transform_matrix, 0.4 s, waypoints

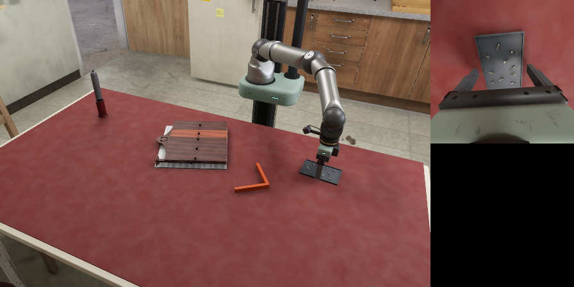R 604 431 787, 0 0 -100, -100 9 0, 110. Base. Camera 1688 443 1616, -75 -32 -58, -40 92 0
matrix: -0.092 -0.996 -0.005 0.604 -0.996 0.092 -0.001 0.431 0.001 0.004 -1.000 0.787; gripper: 0.110
base: 0.000 0.000 0.000

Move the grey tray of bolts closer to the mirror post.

matrix: -0.091 -0.996 -0.005 0.605 -0.996 0.091 0.000 0.430 0.001 0.005 -1.000 0.774
